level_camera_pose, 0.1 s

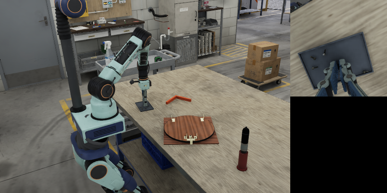R -53 852 1761, 0 100 0, -24 0 97, 6. Base. Camera 1635, -3 41 91, 100 6 0
R487713690500600500476500597006 B500500500

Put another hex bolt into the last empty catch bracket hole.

R487713690500600500476500597007
